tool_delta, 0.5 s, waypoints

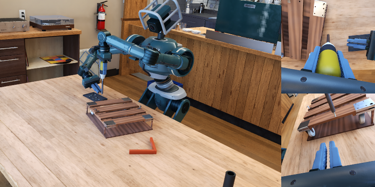R -210 715 1846, 62 38 -69, -78 18 -60, 8. L -177 553 1750, 1 100 0, -45 1 89, 35. Base. Camera 803, 3 36 93, 100 -8 0

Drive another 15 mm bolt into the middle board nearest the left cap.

R473482467472440552501 L543400484500501469465
